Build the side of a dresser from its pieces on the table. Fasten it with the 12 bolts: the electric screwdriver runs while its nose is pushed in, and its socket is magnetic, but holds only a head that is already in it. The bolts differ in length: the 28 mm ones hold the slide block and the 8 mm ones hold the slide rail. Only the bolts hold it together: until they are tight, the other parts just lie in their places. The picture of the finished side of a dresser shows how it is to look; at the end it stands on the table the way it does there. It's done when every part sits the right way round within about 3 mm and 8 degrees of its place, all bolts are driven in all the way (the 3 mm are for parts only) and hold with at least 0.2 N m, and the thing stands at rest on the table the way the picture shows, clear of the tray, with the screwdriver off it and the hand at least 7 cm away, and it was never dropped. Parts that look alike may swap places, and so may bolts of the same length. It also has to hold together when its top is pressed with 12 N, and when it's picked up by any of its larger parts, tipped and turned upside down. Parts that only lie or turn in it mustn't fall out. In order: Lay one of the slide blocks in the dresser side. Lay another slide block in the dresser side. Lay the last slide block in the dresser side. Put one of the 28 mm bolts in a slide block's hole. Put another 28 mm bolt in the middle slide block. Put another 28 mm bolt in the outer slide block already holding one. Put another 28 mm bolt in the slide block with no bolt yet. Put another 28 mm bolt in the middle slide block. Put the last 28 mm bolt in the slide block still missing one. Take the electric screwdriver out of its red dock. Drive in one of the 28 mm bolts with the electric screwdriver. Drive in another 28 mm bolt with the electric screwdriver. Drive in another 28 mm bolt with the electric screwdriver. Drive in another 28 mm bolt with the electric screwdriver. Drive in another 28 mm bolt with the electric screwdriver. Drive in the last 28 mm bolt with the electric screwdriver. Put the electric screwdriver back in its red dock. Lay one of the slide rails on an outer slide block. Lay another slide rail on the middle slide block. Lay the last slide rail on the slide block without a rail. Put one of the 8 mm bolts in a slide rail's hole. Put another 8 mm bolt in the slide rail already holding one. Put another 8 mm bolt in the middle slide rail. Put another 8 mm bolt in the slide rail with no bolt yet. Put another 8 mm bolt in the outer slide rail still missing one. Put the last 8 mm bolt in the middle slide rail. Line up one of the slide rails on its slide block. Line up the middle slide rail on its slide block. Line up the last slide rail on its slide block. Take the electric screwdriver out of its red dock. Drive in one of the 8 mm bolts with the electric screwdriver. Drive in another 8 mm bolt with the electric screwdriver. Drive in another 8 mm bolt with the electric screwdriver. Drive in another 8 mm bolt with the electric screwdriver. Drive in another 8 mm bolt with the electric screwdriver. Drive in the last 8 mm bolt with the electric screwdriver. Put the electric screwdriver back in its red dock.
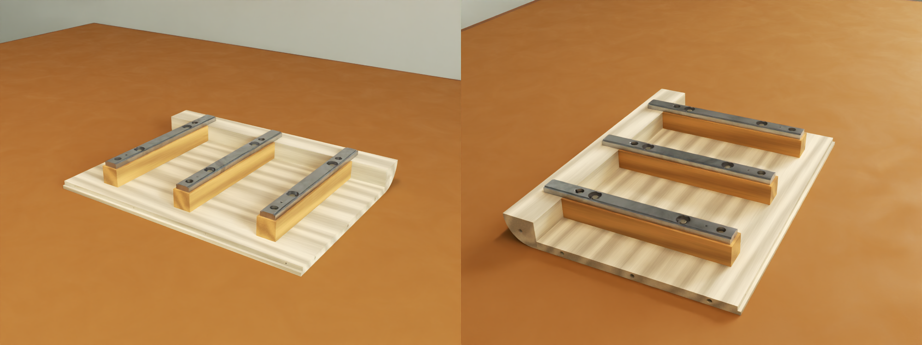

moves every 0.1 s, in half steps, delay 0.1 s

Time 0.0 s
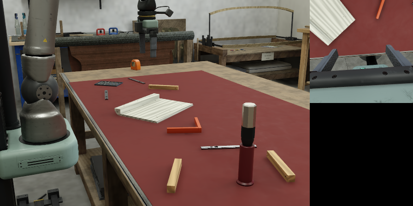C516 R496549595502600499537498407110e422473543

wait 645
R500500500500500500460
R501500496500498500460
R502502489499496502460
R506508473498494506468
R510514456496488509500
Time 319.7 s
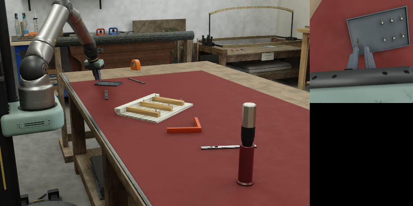C516 R414616789516594529591498458012e391509698

R499508502
hold
hold
hold
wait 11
R500504500500496500500
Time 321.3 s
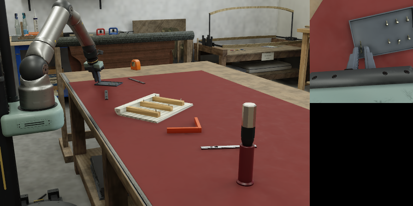C516 R413617790515594529591498459012e391509699

R502508501500490500500
R502510501500490500500
R500508500500492500500
R501506498500492500500
R503504499500490500500
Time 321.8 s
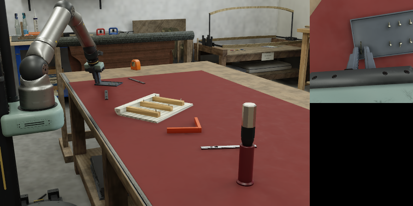C516 R413619790513594530594498466012e394510699

R503500499500486500500
R503498499500484500500
R504500498500488500500
R503504499
R500506500499498502500
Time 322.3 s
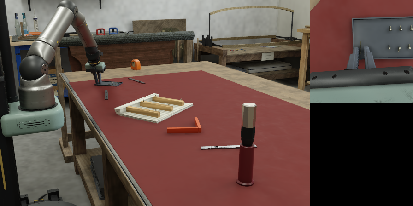C516 R414619789510594532597498476012e398510698

R500506500
R500504500500500500500
hold
hold
hold
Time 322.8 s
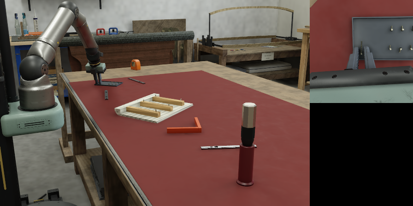C516 R414620789509595531597498477012e398511698

hold
R500498500500500500488
hold
R500500500
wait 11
R500500500
R500498500
R501492498
R503484495
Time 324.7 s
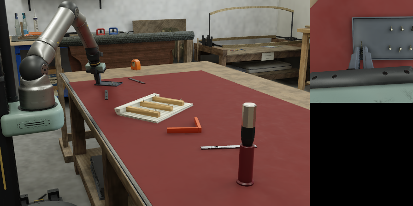C516 R414620789509595531597498477006e398510698

R507478483494498501500
R512474467489494502500
R521470447483492503500
R530472426479490506500
R536476413475488505500
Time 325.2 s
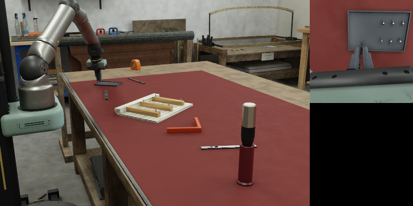C516 R418613780507597523598498482006e402504691

R539480406471488504500
R539482401469488503500
R540484400469486503500
R540488397469486503500
R540488397469486503500
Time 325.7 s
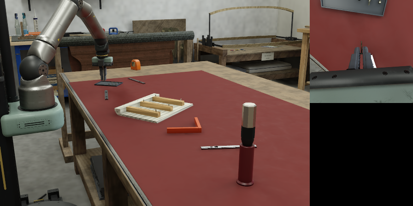C516 R428608754501600497600498494006e408498682

R540490397468486501500
R540490400469486499500
R540492400468486498500
R541492398468486498500
R541492398468486498500
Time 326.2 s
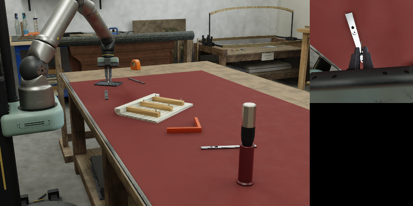C516 R438606725503595469600499508006e410495677

R541492395468486498500
R540494397469486496500
R540494400470486494500
R540496400470486494500
R541496398468486493500
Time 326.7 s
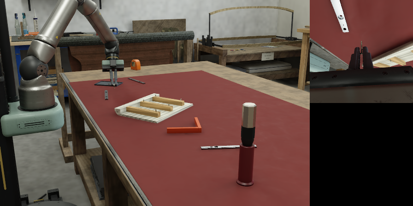C516 R449604697512583445598500521006e411493673

R540496400469486492500e497500501
R542498401472486491500
R539500401472486491500
R539500401471486490500
R538502403471486490500
